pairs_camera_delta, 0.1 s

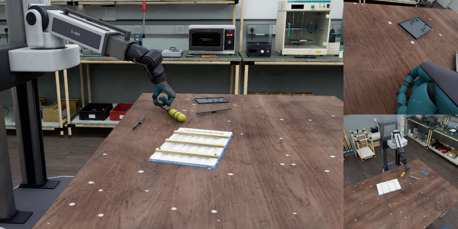R -51 -28 1623, -31 90 31, 87 14 48, 0, tips 18 44 102, 21 54 103, 7 32 70, -8 29 65, -17 31 57. Base. Camera 1165, 0 -97 -26

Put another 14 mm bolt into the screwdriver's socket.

position x=+2 y=+0 z=+1 rotation rx=+2.3 ry=+1.6 rz=-4.2 thumb thumb_x=+1 thumb_y=+4 thumb_z=-2 index index_x=+0 index_y=-5 index_z=-4 middle middle_x=+0 middle_y=+0 middle_z=+0 ring ring_x=-1 ring_y=+0 ring_z=-2 little little_x=+0 little_y=+0 little_z=+1 | base forward=+0 left=+0 turn_left=+0.0
